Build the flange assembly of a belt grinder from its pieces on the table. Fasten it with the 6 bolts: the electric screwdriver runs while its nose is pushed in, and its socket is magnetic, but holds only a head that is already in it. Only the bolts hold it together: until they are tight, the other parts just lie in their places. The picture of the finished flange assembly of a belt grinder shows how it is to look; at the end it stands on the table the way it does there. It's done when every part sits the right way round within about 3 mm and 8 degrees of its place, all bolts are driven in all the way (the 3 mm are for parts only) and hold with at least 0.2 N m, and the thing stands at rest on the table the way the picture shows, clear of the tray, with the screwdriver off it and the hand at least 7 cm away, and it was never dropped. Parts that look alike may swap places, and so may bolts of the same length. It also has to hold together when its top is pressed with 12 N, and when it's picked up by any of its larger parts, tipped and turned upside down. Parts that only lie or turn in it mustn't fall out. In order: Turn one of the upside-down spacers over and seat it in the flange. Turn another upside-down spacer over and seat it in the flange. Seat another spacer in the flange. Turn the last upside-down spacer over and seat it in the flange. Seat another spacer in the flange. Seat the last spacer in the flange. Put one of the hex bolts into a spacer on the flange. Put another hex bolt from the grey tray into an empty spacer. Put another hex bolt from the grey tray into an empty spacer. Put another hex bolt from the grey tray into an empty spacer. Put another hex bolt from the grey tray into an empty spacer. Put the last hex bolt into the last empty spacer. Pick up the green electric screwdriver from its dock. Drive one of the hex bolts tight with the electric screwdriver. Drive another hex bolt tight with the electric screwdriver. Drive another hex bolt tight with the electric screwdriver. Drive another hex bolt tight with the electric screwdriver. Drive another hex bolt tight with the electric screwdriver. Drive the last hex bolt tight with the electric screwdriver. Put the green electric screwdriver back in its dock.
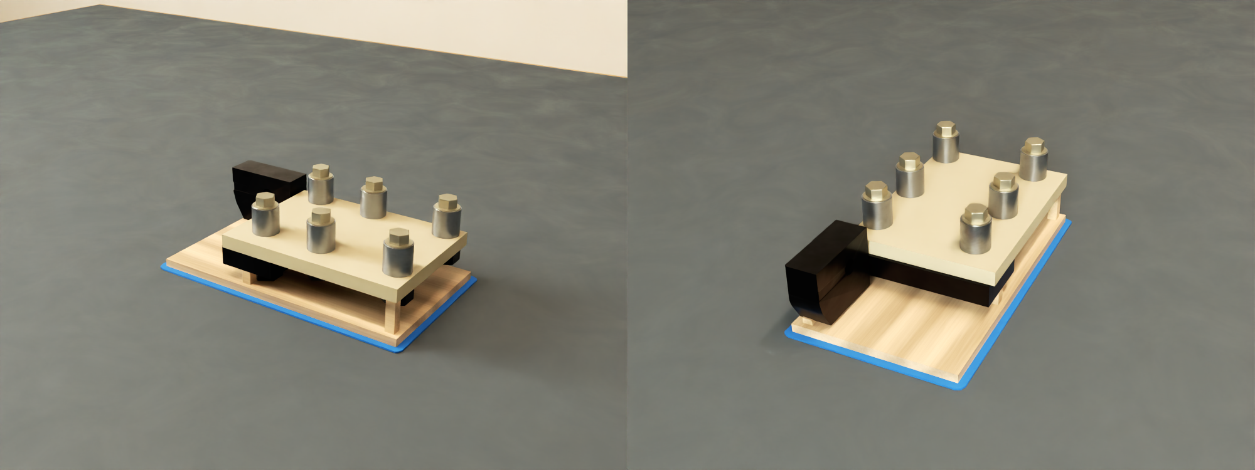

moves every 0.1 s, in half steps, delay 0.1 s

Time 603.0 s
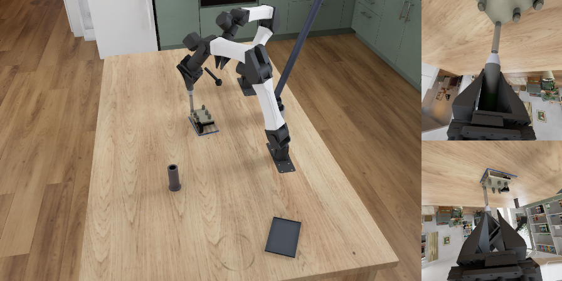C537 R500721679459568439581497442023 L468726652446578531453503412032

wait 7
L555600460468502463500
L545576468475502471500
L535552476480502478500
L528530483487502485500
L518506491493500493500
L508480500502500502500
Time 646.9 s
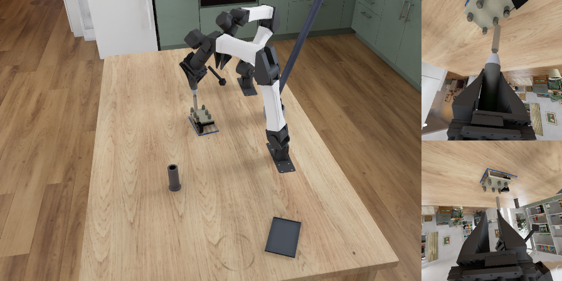C537 R501721679459568439581497442023 L473716636447579530451501413032

L499470484513466515500
L496480489511472514500
L493488497509480514500
L492490500509486514500
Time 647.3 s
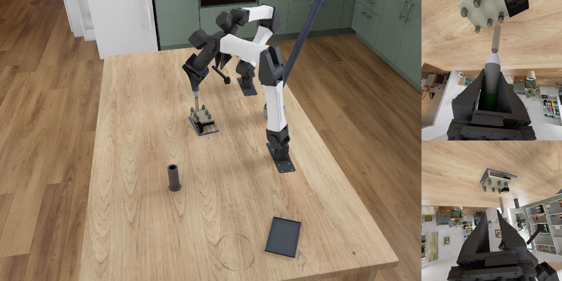C537 R501721679459568439581497442023 L474716633441578521469502405032

L491484504
L491476506
L488468508
hold
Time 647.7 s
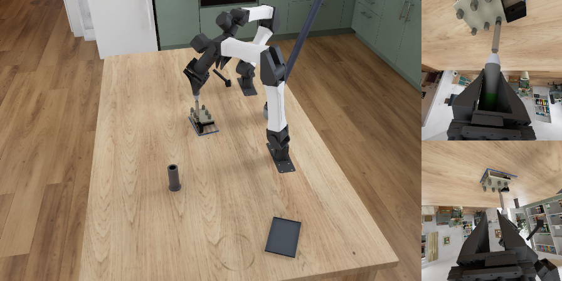C537 R501721679459568439581497442023 L474720631439577518474502403032

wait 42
L488466508
L486472509508500512500
L486474509506502511500
L486474509
hold
hold
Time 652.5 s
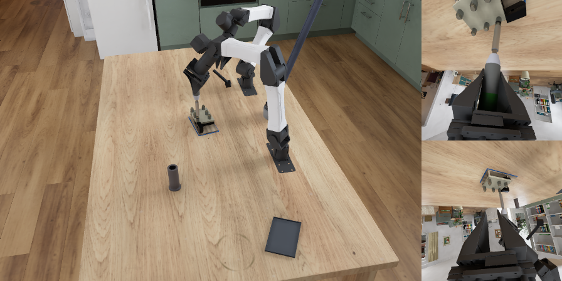C537 R501721679459568439581497442023 L474720631439577518474502404032

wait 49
L486476509
hold
L486480509
L486482509
hold
L486478509
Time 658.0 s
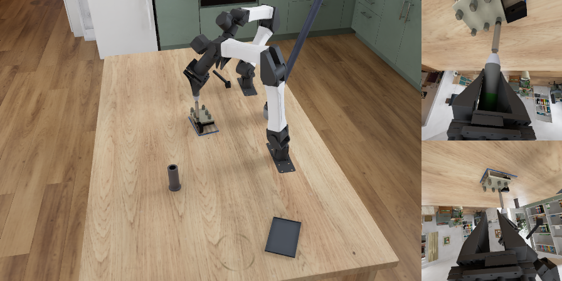C537 R501721679459568439581497442023 L474721631439577518474502404032

L486478509
L486480509
hold
hold
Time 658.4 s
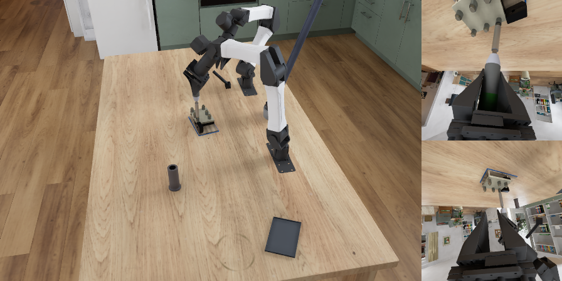C537 R501721679459568439581497442023 L474722632439577518474502404032

hold
hold
hold
hold
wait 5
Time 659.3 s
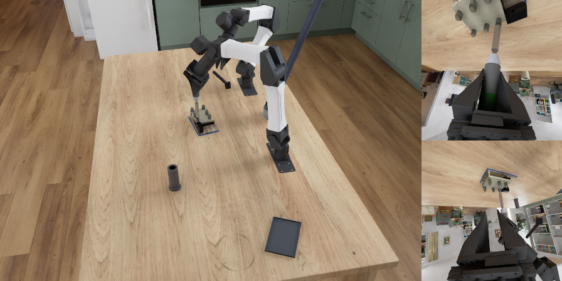C537 R501721679459568439581497442023 L474722632439577518474502404032

hold
hold
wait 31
L488474508506500509500
L491474506
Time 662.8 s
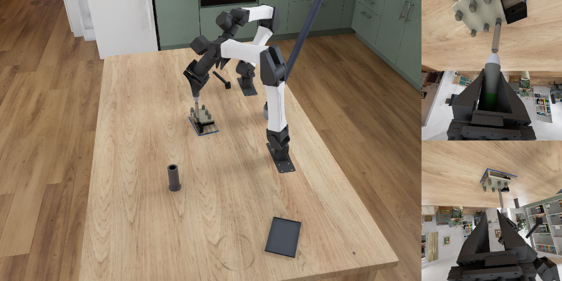C537 R501721679459568439581497442023 L474722632439577518474502404032

hold
L488474508
L486476509
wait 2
L486478509
L486480509
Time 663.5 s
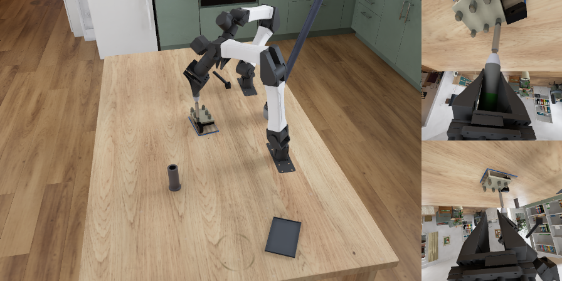C537 R501721679459568439581497442023 L474722631439578518474501404032

hold
L495498503504500503500
L507524493497500493500
L521544486491500484500
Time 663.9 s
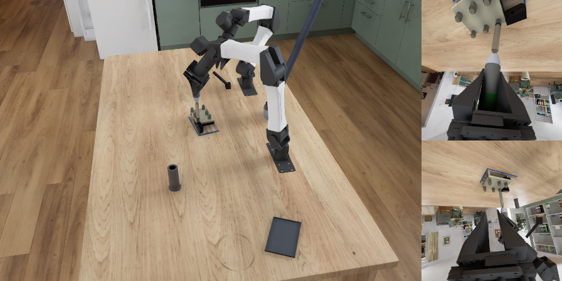C537 R501721679459568439581497442023 L474723631440578518474502404032

L538566475485500473500
L549582469480502466500
L556592462477502461500
L561594461475502459500
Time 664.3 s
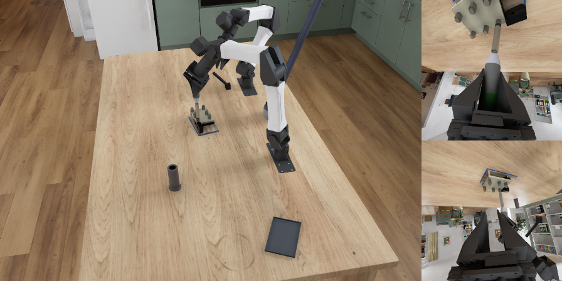C537 R501721679459568439581497442023 L474724631441578518474502404032

L563594459
L563592459
hold
L563592459
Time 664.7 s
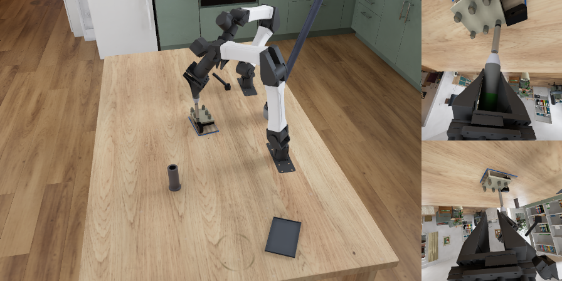C537 R501721679459568439581497442023 L474725631441578518474502404032

hold
L563592459
hold
L563592459
